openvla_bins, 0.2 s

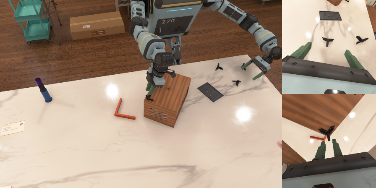R 44 -17 1130, -32 70 64, 35 71 -61, 23. L 739 -144 1445, -75 61 26, -31 -67 67, 110. Base. Camera 1082, -1 -65 -76

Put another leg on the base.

128 128 128 128 128 128 54 120 142 134 137 123 127 255 128 128 128
